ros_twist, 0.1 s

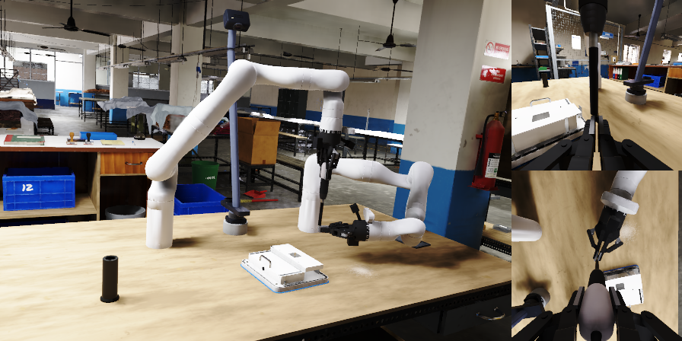R 334 167 314, -1 0 -100, 98 -18 -1, 34. L 341 188 108, -50 -86 -5, -87 50 0, 3. Camera 1456 -725 551, -86 47 -18, 47 88 8

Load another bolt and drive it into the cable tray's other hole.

right_twist: {linear: {x: -0.017, y: 0.001, z: 0.028}, angular: {x: 0.00, y: -0.04, z: 0.00}}
right_gripper: {position: 0.000}
left_twist: {linear: {x: 0.000, y: 0.000, z: 0.000}, angular: {x: 0.00, y: 0.00, z: 0.00}}
left_gripper: {position: 0.004}
